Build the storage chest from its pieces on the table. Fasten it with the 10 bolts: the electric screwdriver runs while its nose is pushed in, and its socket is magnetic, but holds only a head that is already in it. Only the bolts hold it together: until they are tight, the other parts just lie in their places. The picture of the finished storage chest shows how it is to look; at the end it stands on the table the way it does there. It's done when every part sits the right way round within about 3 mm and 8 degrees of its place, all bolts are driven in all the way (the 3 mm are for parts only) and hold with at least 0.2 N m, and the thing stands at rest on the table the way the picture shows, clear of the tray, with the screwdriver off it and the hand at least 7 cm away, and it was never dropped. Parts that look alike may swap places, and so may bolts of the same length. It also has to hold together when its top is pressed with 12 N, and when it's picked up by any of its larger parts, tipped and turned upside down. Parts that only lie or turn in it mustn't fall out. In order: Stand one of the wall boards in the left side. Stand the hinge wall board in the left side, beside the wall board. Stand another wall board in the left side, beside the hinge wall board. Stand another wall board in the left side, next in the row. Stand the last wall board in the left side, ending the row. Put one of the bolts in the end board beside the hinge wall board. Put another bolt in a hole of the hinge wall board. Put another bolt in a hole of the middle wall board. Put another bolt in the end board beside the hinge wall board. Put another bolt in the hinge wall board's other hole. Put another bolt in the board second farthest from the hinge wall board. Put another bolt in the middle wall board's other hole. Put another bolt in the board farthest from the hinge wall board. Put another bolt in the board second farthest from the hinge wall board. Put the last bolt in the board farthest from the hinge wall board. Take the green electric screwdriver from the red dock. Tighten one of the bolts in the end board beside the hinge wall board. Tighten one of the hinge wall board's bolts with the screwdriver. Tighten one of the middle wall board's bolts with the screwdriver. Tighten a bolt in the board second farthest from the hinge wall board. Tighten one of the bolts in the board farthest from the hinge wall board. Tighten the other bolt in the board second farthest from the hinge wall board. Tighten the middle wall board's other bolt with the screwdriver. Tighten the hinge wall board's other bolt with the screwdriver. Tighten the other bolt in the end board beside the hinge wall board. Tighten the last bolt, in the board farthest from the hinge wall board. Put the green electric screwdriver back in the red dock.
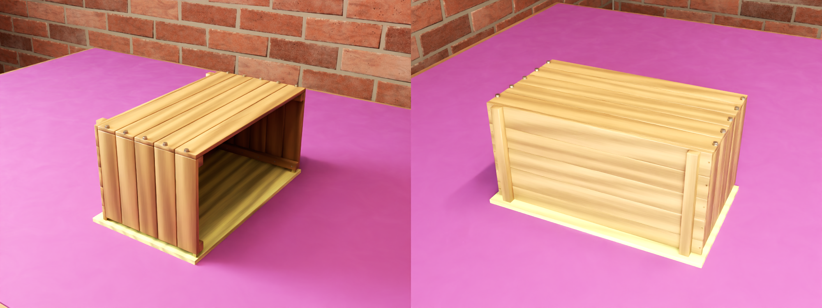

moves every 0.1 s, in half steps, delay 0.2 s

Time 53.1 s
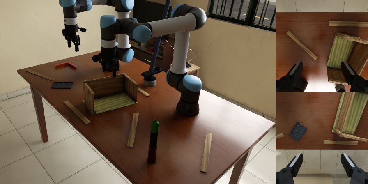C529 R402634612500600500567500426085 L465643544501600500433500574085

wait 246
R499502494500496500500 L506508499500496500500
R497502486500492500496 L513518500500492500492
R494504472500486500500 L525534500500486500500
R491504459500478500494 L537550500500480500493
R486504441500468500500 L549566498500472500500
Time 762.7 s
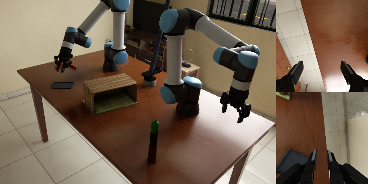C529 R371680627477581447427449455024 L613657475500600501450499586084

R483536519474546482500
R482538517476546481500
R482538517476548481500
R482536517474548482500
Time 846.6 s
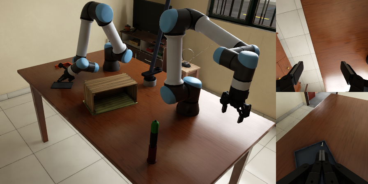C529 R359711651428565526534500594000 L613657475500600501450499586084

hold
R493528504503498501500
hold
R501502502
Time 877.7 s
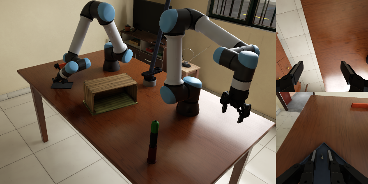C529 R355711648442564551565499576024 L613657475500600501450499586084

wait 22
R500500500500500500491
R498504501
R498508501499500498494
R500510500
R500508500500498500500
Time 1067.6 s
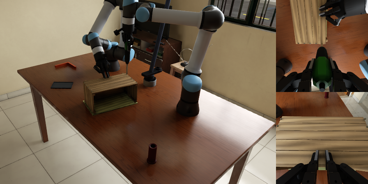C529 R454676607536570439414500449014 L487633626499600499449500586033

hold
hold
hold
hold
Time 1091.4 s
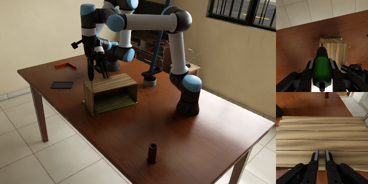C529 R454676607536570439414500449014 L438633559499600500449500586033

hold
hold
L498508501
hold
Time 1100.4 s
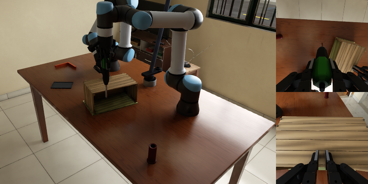C529 R454676607537570439414500449014 L466626529499600501427499568033

L567510427499480498500
L569510426499478498500
L569510426499478498500
L570510423499480498500
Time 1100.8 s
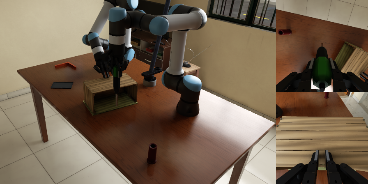C529 R454676607537570439414500449014 L481629512499600501417499556033

L570508423499480498500
L571508425499480498500
L569508426500480500500
L568508424500480500500
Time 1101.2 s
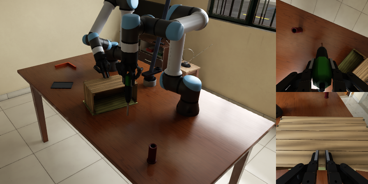C529 R454676607536570439414500449014 L495631498499600501410499544033

L568508424499478498500
L569508421499478498500
L568510424499480498500
L565514428499482498500
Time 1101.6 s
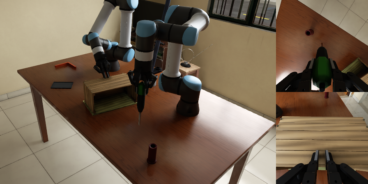C529 R454676607536570439414500449014 L510633481499600501404499529033

L558516436499482498500
L541526455500488500500
L522534474500494500500
L506532490
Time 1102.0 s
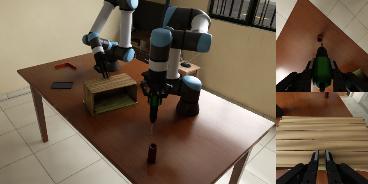C529 R454676607536570439414500449014 L524638465499600501401499515033

L500524496
hold
hold
L498496501
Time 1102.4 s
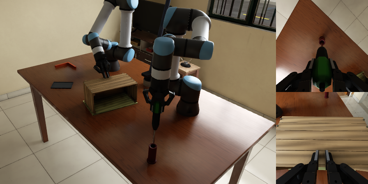C529 R454676607536570439414500449014 L525644464500600501401500514033

hold
L500498500
hold
hold
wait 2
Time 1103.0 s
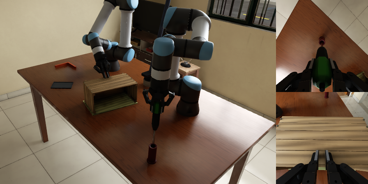C529 R454676607536570439414500449014 L525644464500600501401499514033

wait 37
L500502500
L499508498
L498516496
L498520496
L501528497
L502540499
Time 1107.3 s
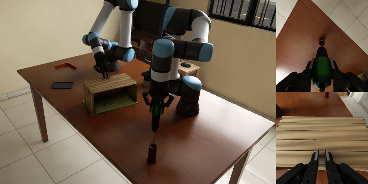C529 R454676607536570439414500449014 L525647463500600501401500514033

L500548500
L501550502
L502548504
L501546502
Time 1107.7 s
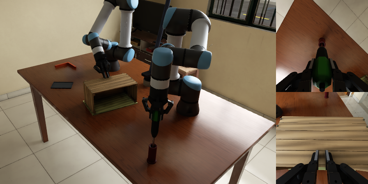C529 R454676607536570439414500449014 L525656463500600501401499514033

L501540502
L500526500
L500514500
L500504500
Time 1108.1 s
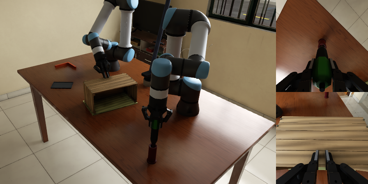C529 R454676607536570439414500449014 L525666463500600501401500514033

hold
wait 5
L500498500
L500500500
L500502500
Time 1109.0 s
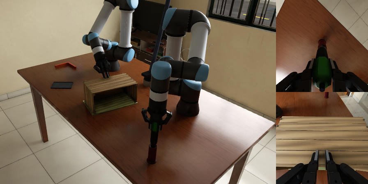C529 R454676607536570439414500449014 L525668463500600501401499514033

L500504500
hold
L500502500
L500502500
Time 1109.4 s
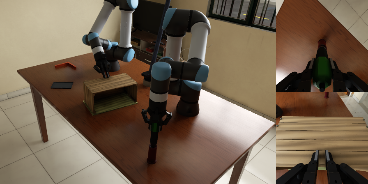C529 R454676607536570439414500449014 L525669463500600501401499514033

L500502500
L500502500
L500502500
L500502500
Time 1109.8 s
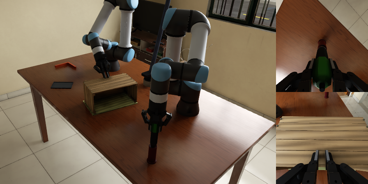C529 R454676607536570439414500449014 L525670463500600501401499514033

hold
L502500499
hold
hold
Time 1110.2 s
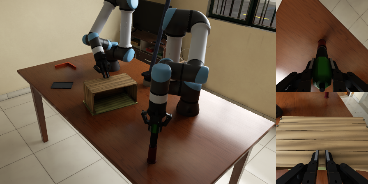C529 R454676607536570439414500449014 L525670463499600501401499514033

hold
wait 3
L500502500497500499519
hold
L500500500499500498500
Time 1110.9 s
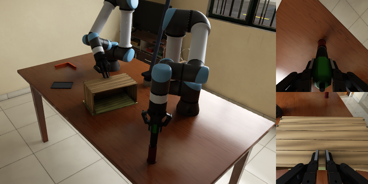C529 R454676607536570439414500449014 L525670463499600501401499514041

hold
hold
hold
hold
hold
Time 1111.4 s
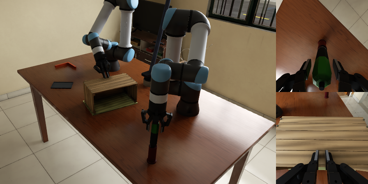C529 R454676607536570439414500449014 L525670463500600501401500514052

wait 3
L500500500500500500505
R503500501 L500494500
R503490501502500499509 L500484500
R501470502 L500470500
R496452505500500500533 L498456501500500500513
R492436514 L498444501
R486426524501500502534 L498440501500500500514
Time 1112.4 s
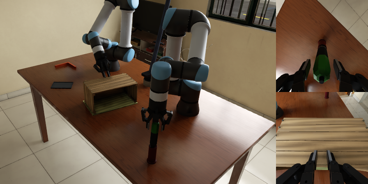C529 R454673607537571440414501449023 L525667463500600501401500514057

R482418530 L500438500
R482414533500500500504 L500440500502500499504
R483422527 L502452499
R486438521 L502470499
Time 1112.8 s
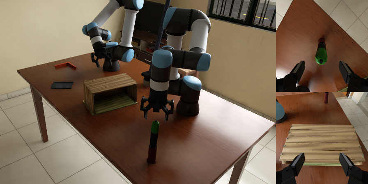C529 R451655613536571439414500449085 L525653464500600500401499514084

R490456515 L500486500
R491468509
R496484505
hold
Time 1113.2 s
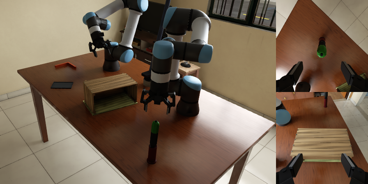C529 R448643617536570439414500449085 L525647464500600501401500514085

hold
hold
hold
hold
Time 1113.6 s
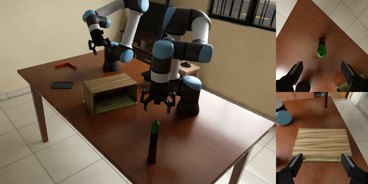C529 R448642617536571439414500449085 L525647464500600501401500514085

hold
hold
hold
hold
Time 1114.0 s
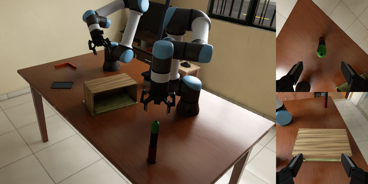C529 R448642617536571439414500449085 L525647464500600501401500514085

hold
hold
hold
hold
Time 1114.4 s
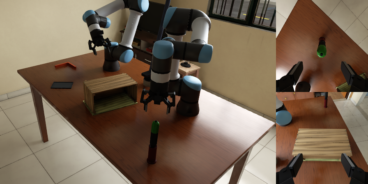C529 R448642617536571439414500449085 L525647463500600501401500514085

done
